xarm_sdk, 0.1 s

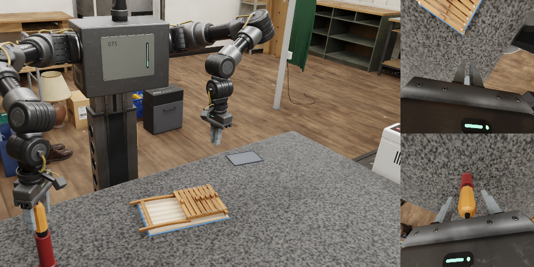R 600 -449 173, -1 -2 -100, 78 -62 1, 62. L 470 200 192, 0 0 -100, -99 -17 0, 12. Base. Camera 1475 -520 829, -75 49 -44, 52 85 5
right.set_servo_cartesian([599.9, -449.2, 172.6, 179.7, 0.9, 51.4])
right.set_gripper_position(482)
left.set_servo_cartesian([469.6, 200.0, 192.4, 179.9, -0.1, -80.4])
left.set_gripper_position(89)
base.move(0.0, 0.0, 0.0)

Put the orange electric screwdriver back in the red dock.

right.set_servo_cartesian([599.6, -447.8, 197.5, 179.7, 0.9, 51.4])
left.set_servo_cartesian([469.5, 200.2, 192.6, 179.9, -0.2, -80.4])
